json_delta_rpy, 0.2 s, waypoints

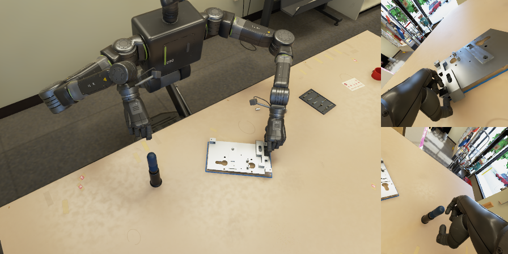R 437 -334 236, 1 0 -100, 98 -17 1, 16, tips 17 25 106, 17 69 108, 6 43 74, -10 40 66, -21 39 60. L 612 122 19, 1 -8 -100, -80 59 -5, 15, tips 17 -25 107, 17 -69 108, 6 -43 74, -10 -40 66, -21 -39 60. Base. Camera 1074 -558 1057, -54 35 -77, 54 84 0

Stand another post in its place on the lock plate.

{"right": {"position": {"x": 0.0, "y": 0.1, "z": 0.1}, "thumb": {"thumb_x": 0.0, "thumb_y": 0.1, "thumb_z": 0.0}, "index": {"index_x": -0.3, "index_y": 0.6, "index_z": -0.3}, "middle": {"middle_x": -0.2, "middle_y": 0.1, "middle_z": -0.3}, "ring": {"ring_x": -0.1, "ring_y": 0.3, "ring_z": -0.7}, "little": {"little_x": 0.2, "little_y": 0.2, "little_z": -0.4}}, "left": {"position": {"x": 0.2, "y": 0.1, "z": 15.8}, "rotation": {"roll": 0.5, "pitch": -0.2, "yaw": -0.5}, "grip": 0.07, "thumb": {"thumb_x": 1.0, "thumb_y": -8.0, "thumb_z": -3.0}, "index": {"index_x": 1.0, "index_y": 8.0, "index_z": -3.0}, "middle": {"middle_x": 0.0, "middle_y": 0.0, "middle_z": -3.0}, "ring": {"ring_x": 0.0, "ring_y": 0.0, "ring_z": -3.0}, "little": {"little_x": 0.0, "little_y": -1.0, "little_z": -2.0}}}
